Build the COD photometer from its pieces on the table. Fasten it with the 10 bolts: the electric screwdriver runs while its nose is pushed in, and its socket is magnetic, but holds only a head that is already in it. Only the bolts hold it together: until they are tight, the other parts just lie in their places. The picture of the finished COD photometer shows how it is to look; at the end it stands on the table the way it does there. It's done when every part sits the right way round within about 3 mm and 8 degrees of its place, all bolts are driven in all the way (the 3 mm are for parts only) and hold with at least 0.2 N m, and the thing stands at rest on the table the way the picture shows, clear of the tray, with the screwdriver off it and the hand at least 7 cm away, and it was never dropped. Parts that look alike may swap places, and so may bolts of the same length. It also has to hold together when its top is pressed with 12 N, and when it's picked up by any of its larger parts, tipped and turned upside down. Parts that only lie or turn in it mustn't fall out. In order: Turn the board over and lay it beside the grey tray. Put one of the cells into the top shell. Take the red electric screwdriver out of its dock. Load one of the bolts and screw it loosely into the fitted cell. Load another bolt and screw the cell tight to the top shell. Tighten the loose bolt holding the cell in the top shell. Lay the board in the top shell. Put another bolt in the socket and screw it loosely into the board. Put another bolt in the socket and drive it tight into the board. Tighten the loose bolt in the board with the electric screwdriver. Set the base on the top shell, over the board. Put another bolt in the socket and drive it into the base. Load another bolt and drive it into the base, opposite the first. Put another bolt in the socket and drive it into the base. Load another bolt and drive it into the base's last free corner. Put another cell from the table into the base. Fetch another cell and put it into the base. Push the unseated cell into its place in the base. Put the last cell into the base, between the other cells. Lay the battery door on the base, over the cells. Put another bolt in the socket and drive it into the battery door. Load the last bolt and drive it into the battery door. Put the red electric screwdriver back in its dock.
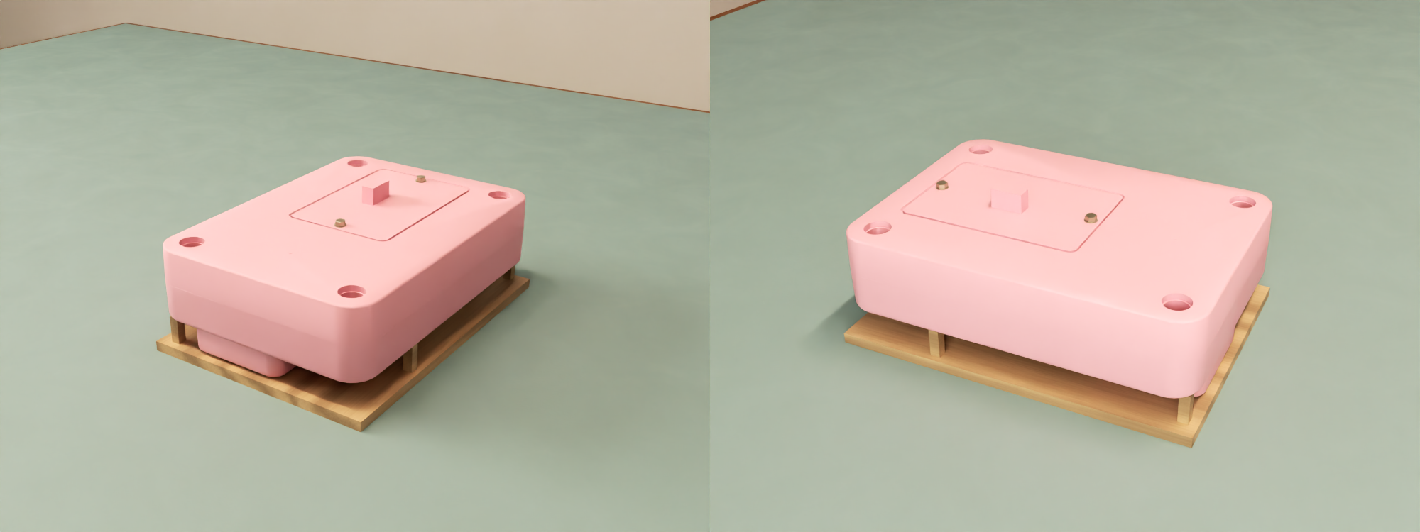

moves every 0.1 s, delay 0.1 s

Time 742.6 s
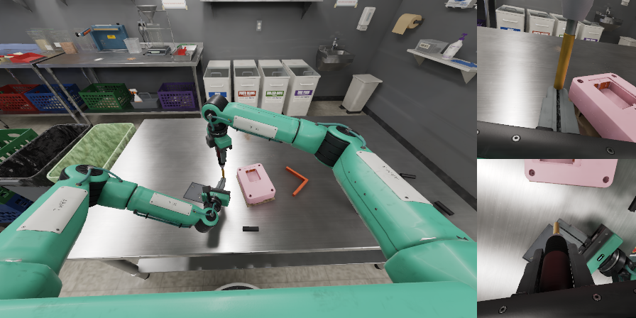C546 R483620366500600499553499415030e569576334 L483653366522516596598500478002e394594314

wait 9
L501498499501500501514
L501498499501500501512
hold
hold
hold
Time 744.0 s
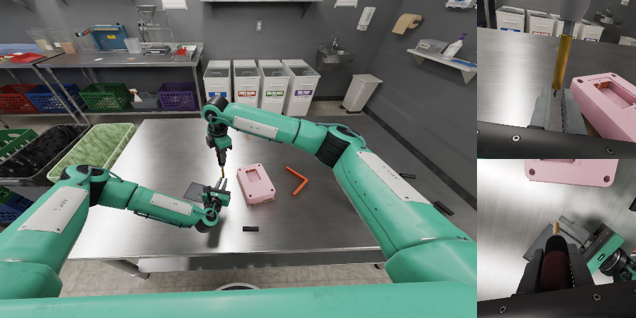C546 R483620366500600499553499415030e570576334 L484653366522515596598500478014e394594314

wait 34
R501493498
R501484497
R508479493
R519483487
R532490481 L500499502498500495500
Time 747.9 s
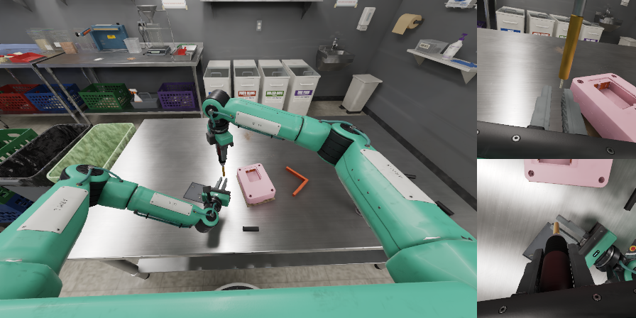C546 R487614363500600499553500415030e574573334 L484653366522515596598500478014e394594314

R540495477e542497494 L499498507494499488500
R542503476e545495491 L498496514489498480500
R540512478 L497494520485497474500
R537519479 L499496522481496472500
R535523480 L504499520477496473500
